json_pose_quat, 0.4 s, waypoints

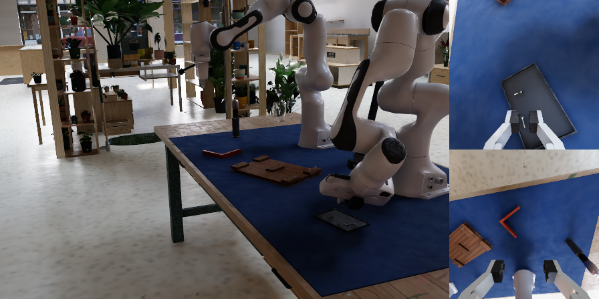R 591 -454 330, 0 0 -100, -17 -99 0, 50. L 428 516 73, 6 -68 -73, -94 21 -27, 12. Camera 1181 1678 610, -30 -92 -26, -95 32 -3
{"right": {"position": [0.591, -0.454, 0.330], "rotation": [0.002, -0.996, 0.084, 0.000], "gripper": 0.050}, "left": {"position": [0.428, 0.516, 0.073], "rotation": [0.188, 0.544, -0.756, 0.312], "gripper": 0.012}}

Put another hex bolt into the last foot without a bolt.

{"left": {"position": [0.413, 0.547, 0.055], "rotation": [0.195, 0.720, -0.585, 0.316]}}
